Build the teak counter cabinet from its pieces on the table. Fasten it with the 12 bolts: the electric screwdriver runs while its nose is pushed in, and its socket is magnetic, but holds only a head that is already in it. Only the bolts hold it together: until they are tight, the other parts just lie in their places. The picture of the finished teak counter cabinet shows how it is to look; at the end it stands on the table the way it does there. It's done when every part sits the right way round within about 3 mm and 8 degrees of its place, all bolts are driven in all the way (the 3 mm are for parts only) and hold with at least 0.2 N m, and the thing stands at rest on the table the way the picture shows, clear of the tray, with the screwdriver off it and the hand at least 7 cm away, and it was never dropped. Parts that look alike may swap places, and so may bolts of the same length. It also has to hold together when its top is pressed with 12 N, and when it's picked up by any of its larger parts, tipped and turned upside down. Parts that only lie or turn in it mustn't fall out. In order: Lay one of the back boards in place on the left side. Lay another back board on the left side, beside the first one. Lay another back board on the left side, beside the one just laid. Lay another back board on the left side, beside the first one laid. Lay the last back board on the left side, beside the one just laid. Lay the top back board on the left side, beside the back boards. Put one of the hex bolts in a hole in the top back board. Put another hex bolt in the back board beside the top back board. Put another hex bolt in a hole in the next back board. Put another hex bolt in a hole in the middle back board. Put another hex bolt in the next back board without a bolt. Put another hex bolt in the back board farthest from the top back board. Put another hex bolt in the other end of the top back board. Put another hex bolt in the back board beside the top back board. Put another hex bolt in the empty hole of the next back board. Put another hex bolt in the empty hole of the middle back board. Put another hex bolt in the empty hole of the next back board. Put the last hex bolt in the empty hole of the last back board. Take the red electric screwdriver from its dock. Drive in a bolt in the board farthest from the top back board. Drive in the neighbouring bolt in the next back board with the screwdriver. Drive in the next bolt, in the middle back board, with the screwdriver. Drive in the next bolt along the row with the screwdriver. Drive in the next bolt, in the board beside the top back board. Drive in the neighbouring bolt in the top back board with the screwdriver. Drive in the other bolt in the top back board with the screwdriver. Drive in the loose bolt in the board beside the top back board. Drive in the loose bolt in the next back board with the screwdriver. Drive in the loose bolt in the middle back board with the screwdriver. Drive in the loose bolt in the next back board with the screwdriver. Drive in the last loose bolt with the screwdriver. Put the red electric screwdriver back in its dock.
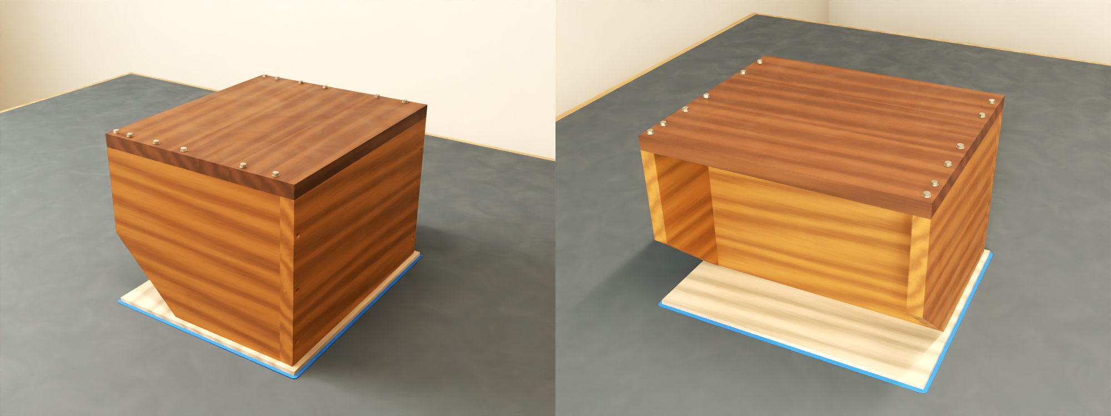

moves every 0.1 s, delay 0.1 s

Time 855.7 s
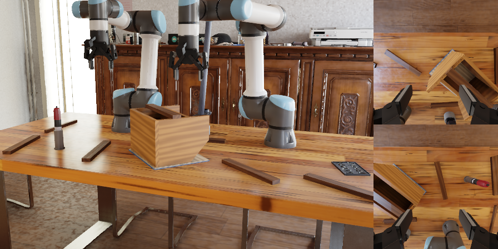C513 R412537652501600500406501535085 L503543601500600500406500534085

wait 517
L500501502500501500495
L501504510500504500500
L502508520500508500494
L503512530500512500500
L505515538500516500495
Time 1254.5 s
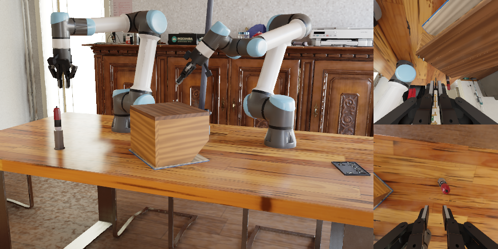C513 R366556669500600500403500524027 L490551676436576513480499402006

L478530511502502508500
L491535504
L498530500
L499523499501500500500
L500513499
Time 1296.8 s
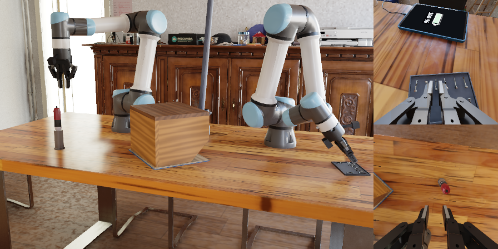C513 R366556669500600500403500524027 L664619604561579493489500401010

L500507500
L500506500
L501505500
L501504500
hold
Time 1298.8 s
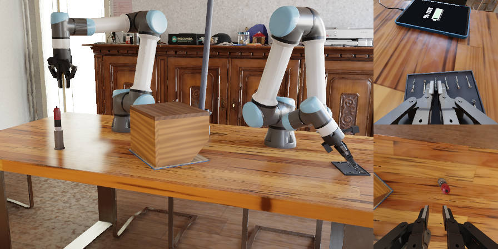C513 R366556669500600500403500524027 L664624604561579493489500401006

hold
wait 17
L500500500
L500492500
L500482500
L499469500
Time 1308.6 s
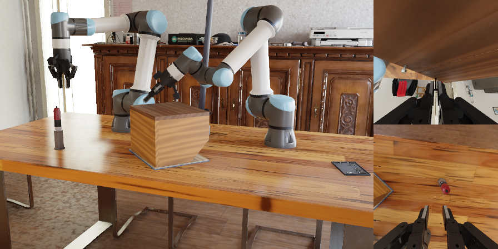C513 R366556669500600500403500524027 L457571668428569508489500401006

L500502500
L500503500
L500503500
L500502500
hold
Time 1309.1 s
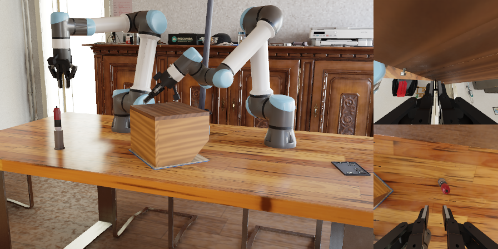C513 R366556669500600500403500524027 L457572668428569508489500401006

hold
hold
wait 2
L500501500500500500515
L500501500500500500504
L500500500
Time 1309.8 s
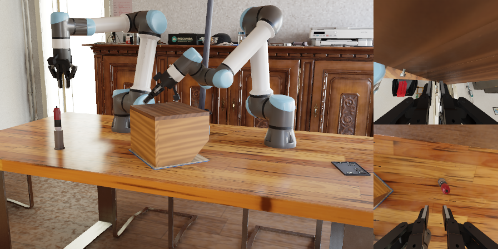C513 R366556669500600500403500524027 L457573668428569508489500401022

hold
hold
hold
hold
hold
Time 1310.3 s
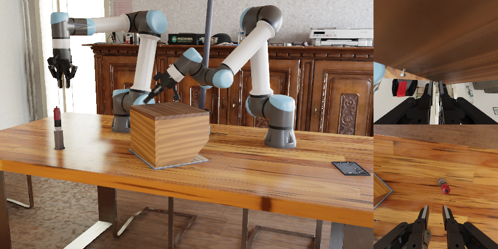C513 R366556669500600500403500524027 L457573668428569508489500401010

hold
hold
hold
hold
hold
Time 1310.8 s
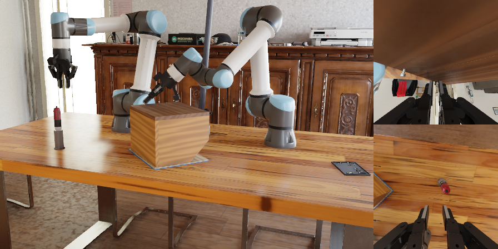C513 R366556669500600500403500524027 L457573668428569508489500401010

hold
hold
hold
hold
hold
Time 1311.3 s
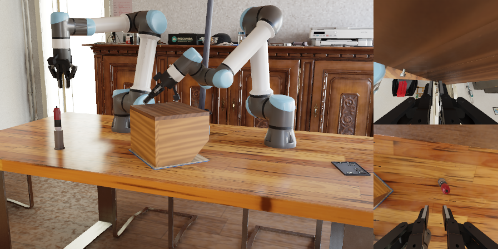C513 R366556669500600500403500524027 L457573668428569508489500401010

hold
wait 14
L500497500
L500489500
L500478500
L501468500
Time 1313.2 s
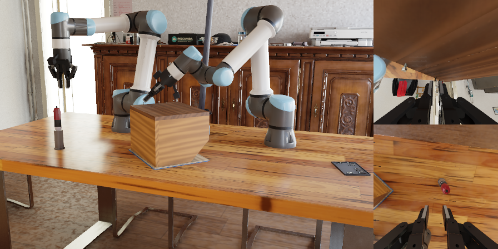C513 R366556669500600500403500524027 L457569668428569508489500401010

L505462498498502501500
L516461494495507501500
L527466490492511500500
L535476486490513500500
L538488484489515500500
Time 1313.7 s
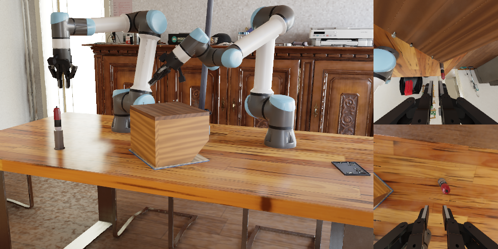C513 R366556669500600500403500524027 L465551665428568510478491403010

L538496484489515500500
L539500484489515499500
L539504485488515499500
L539505485488515499500
L540507485489515499500
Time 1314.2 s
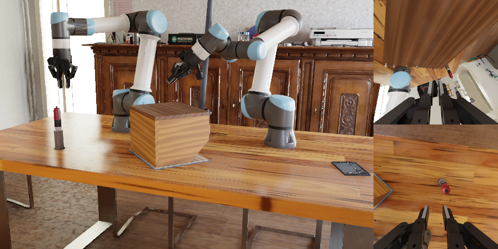C513 R366556669500600500403500524027 L487549657431570515453471417010

L541507484489515499500
L542509483488514500500
L541510483488514500500
L542512483488515499500
L541512484488515499500
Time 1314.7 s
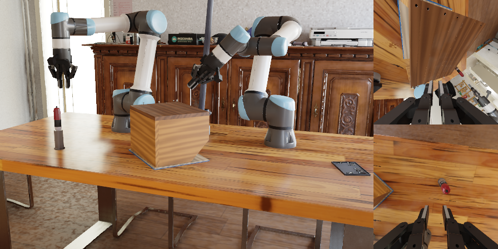C513 R366556669500600500403500524027 L509554648434573517434454441010

L542512484488515499500
L542512484489515499500
L542512484489515499500
L542513485488514500500
L542513485488514500500
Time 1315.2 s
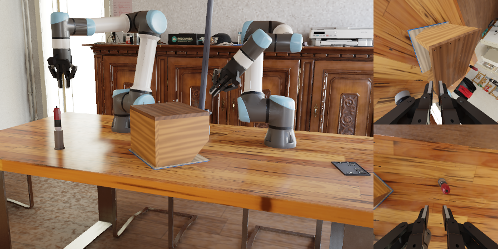C513 R366556669500600500403500524027 L531559639437576517423443472010

L542513485488515500500
L542512486489515500500
L543511487489515500500
L544510487489515500500
L544510487489515500500
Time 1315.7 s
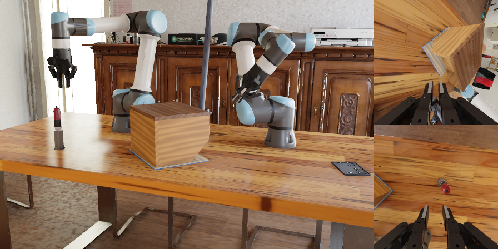C513 R366556669500600500403500524027 L554566632439578516422438507010

L545510486489515500500
L547510486489515501500
L547511487489515501500
L547511489488515501500
L548511489488515501500
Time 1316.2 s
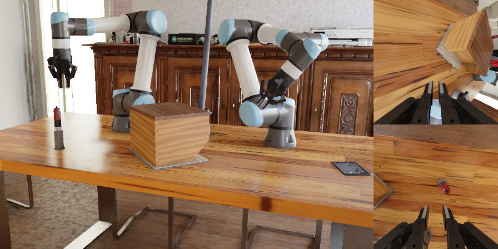C513 R366556669500600500403500524027 L579571625441579515430441540010

L548511489489515501500
L549512489489515501500
L549512489488515501500
L547511490489515501500
L548511491489515501500
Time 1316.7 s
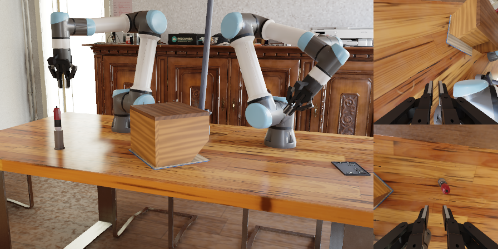C513 R366556669500600500403500524027 L604576619442580513448451570010

L548512492488514502500
L548513493488514502500
L547514492488515501500
L548514492488515501500
L547515494489514502500
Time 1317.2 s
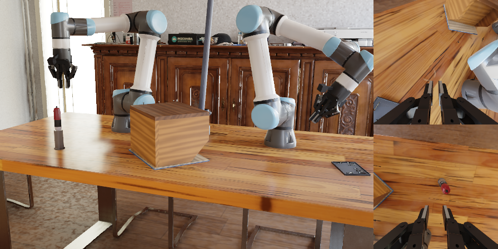C513 R366556669500600500403500524027 L629582615441580511472467590010

L547516495489514502500
L546518494488514502500
L546522494488515502500
L545527494488514502500
L541533494489513502500
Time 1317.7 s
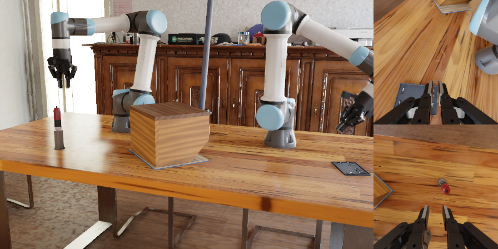C513 R366556669500600500403500524027 L654592612440579509498487599010

L535540494491511501500
L526544495493508501500
L513542498496505500500
L504537500
L500528500
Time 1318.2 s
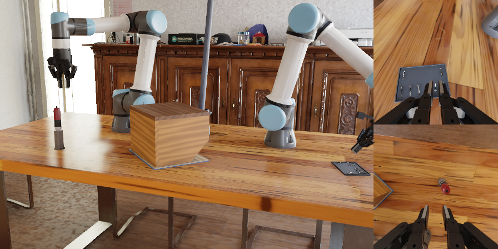C513 R366556669500600500403500524027 L668613610438578509514500599010

R500500500 L499520500
L500509499
L500503499
hold
hold
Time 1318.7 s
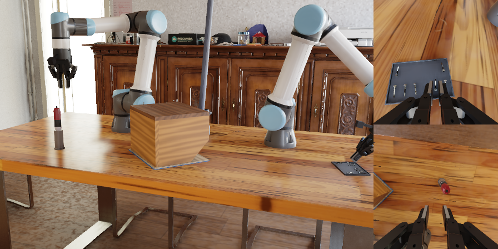C513 R366556669500600500403500524027 L668620609439579509514500599010

hold
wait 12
L500501500
L500504500500499500500
L500506500
L500506500
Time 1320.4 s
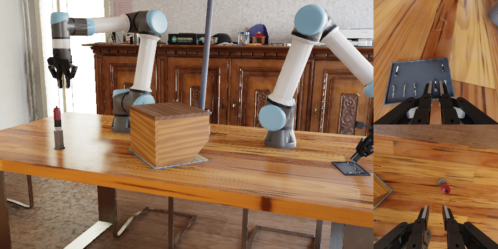C513 R366556669500600500403500524027 L668621610439579508513500599010

L501505500
L500504500
L500503499
L500502499
L501502500
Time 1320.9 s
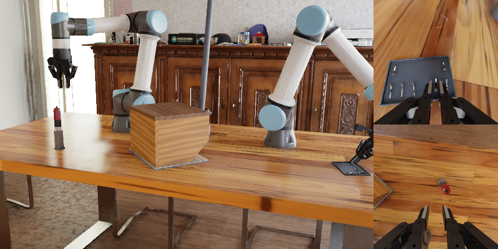C513 R366556669500600500403500524027 L668623609439579508513500599010

hold
L500501500
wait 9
L500501500500500501495
L500501500500500501495
L500501500500500500495
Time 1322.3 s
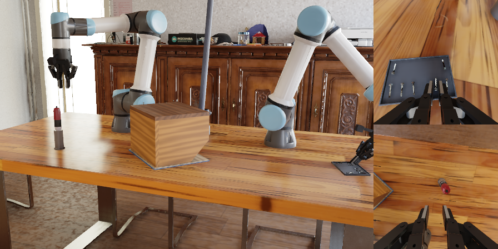C513 R366556669500600500403500524027 L669624609439579508513500599006

L500498500
hold
L499502500
L499503500
hold
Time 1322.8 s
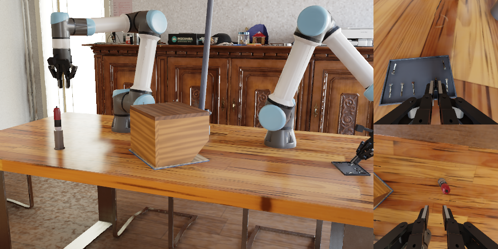C513 R366556669500600500403500524027 L668624609439579508513500599006

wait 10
L500499500
L500491500
L500480501
L499467501500499499500
L495460501501499499500
L486454501503498498500
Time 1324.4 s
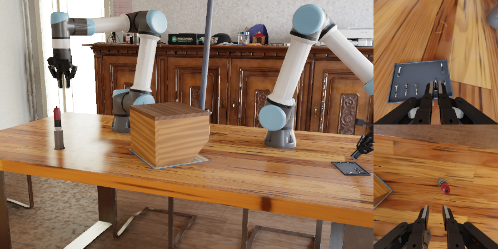C513 R366556669500600500403500524027 L668616610439579508513500599006

L475455503505496496500
L465460505506494495500
L458465506508493494500
L456472506509492494500
L454475506509491493500
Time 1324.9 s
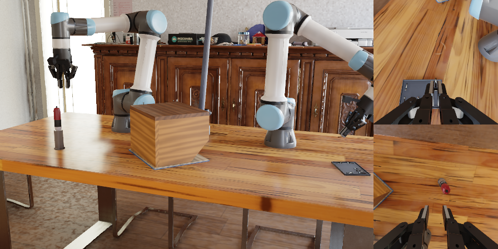C513 R366556669500600500403500524027 L653593612446583510503490599006

L452479507509491493500
L450479508509492493500
L449481509509492493500
L449481508509491493500
L449484508509491493500
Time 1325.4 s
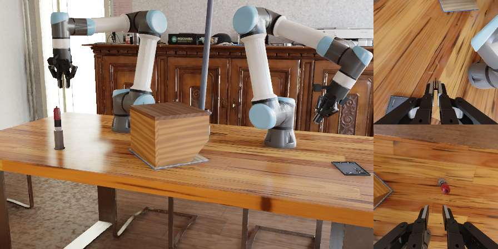C513 R366556669500600500403500524027 L627581616456589516485475596006

L449487508508491493500
L450488508508491493500
L450486509508491494500
L449485511508491494500
L448485512508491493500
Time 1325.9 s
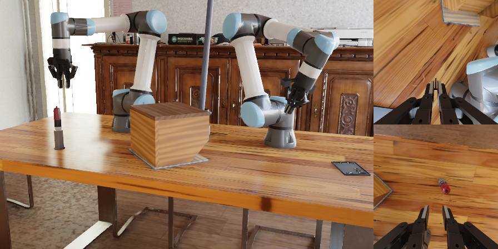C513 R366556669500600500403500524027 L599574621466591524465464586006

L449486512509490493500
L449486511508490493500
L450487511508491494500
L449487511508491494500
L449488511508490494500
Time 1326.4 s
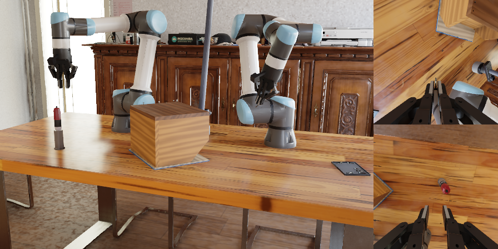C513 R366556669500600500403500524027 L572566627476591532445459573006

L449488512508490494500
L449489513508491494500
L448489514508491494500
L449490513508490494500
L449490512508490493500
